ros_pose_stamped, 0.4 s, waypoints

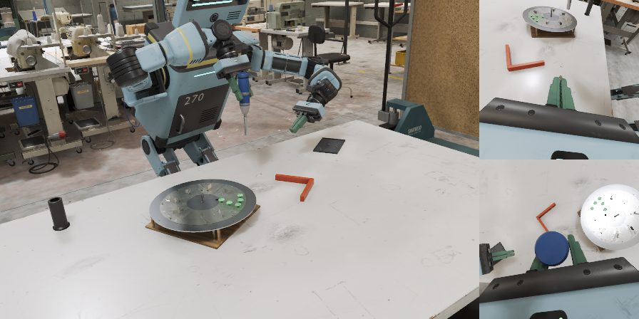R 514 -142 305, 50 0 -87, 0 -100 0, 34. L 517 89 129, -1 -86 -50, -100 4 -6, 2. Base. Camera 1489 -1026 645, -69 60 -39, 67 74 -6
right_pose: {position: {x: 0.5139, y: -0.1420, z: 0.3049}, orientation: {x: 0.966, y: -0.002, z: 0.259, w: 0.000}}
right_gripper: {position: 0.0339}
left_pose: {position: {x: 0.5172, y: 0.0889, z: 0.1287}, orientation: {x: 0.589, y: -0.636, z: 0.362, w: 0.343}}
left_gripper: {position: 0.0017}
base: {forward: 0.0000, left: 0.0000, turn_left: 0.000}

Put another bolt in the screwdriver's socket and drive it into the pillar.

right_pose: {position: {x: 0.5200, y: -0.0510, z: 0.3313}, orientation: {x: 0.966, y: -0.001, z: 0.260, w: -0.001}}
right_gripper: {position: 0.0000}
left_pose: {position: {x: 0.5172, y: 0.0609, z: 0.1581}, orientation: {x: 0.558, y: -0.566, z: 0.429, w: 0.429}}
left_gripper: {position: 0.0000}
base: {forward: -0.0001, left: 0.0001, turn_left: 0.000}
